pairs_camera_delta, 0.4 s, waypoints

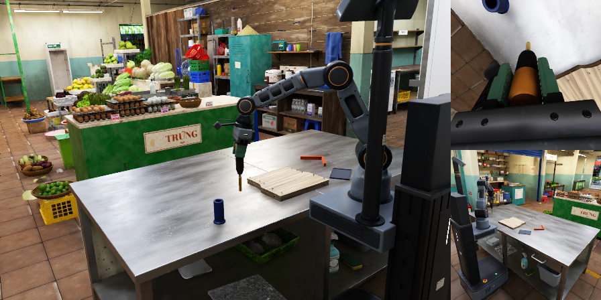R 53 11 1398, -17 96 24, -18 -27 95, 33. Base. Camera 1415, -4 -96 -28

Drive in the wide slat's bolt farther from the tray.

position x=+116 y=-10 z=+116 rotation rx=+0.2 ry=+1.5 rz=+0.1 grip=-33 | base forward=+0 left=+0 turn_left=+0.0
